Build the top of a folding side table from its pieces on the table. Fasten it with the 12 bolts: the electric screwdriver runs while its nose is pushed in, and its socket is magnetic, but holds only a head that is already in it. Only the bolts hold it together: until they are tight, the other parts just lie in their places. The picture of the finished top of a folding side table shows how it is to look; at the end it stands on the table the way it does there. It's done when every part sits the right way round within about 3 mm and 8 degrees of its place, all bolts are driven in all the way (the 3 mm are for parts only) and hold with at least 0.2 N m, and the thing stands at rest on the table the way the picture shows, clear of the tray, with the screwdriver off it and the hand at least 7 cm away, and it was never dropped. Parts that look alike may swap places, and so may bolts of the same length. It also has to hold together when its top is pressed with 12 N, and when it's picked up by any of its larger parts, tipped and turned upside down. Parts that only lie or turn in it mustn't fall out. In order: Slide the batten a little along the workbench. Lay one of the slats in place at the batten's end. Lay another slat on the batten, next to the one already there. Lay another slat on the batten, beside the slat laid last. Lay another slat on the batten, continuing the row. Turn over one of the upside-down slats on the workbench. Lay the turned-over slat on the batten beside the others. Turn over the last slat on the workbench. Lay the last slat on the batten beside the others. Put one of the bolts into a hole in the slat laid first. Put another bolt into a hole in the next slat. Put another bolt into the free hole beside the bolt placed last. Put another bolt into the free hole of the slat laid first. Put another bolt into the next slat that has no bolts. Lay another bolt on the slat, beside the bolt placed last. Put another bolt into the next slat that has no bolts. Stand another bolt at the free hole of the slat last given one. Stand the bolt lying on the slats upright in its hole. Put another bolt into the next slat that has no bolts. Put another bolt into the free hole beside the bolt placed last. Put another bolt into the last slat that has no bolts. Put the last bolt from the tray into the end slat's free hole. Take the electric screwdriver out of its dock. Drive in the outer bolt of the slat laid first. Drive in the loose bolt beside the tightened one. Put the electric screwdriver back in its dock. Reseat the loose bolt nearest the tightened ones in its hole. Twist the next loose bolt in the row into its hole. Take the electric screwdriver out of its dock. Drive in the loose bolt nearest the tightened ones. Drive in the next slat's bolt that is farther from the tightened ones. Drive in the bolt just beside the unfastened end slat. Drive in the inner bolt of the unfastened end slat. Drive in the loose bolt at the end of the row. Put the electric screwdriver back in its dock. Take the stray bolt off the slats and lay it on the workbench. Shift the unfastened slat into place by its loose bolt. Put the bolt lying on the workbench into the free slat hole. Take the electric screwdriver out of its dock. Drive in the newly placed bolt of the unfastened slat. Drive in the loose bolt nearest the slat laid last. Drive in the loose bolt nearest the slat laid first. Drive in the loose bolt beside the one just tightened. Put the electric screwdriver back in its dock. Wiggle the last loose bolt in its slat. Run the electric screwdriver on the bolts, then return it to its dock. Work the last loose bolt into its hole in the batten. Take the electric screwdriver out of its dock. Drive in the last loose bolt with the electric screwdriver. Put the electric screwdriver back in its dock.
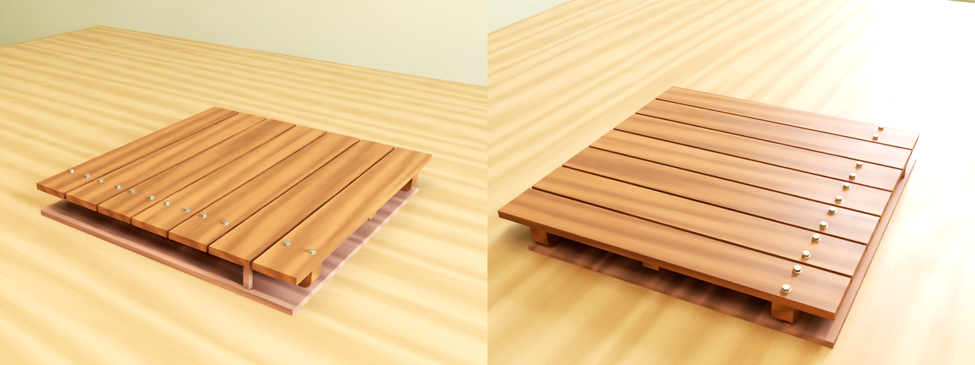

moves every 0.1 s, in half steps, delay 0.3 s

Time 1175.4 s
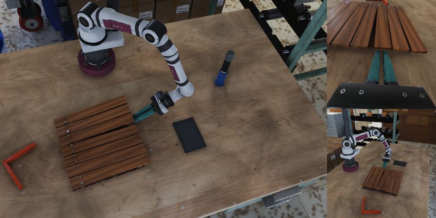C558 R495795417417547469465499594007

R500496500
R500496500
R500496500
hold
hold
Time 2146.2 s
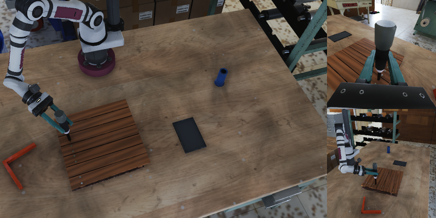C558 R439759385576532443440501420030

hold
hold
hold
hold
hold
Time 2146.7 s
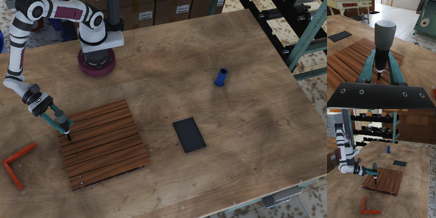C558 R439759385576532443440501420030

hold
hold
hold
hold
hold
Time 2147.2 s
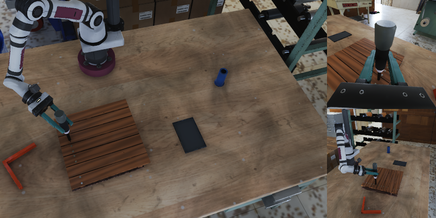C558 R439759385576532443440501420030

hold
hold
hold
hold
hold
